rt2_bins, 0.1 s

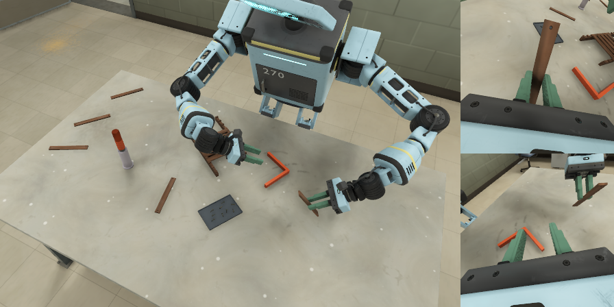R 482 39 193, -41 79 -46, 85 51 11, 44. L 545 272 125, 36 -76 -54, -90 -44 2, 20. Base. Camera 1219 278 1118, -58 -28 -76, -43 90 0

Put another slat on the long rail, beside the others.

0 135 138 133 142 139 126 154 122 113 134 110 118 128 255 128 128 128
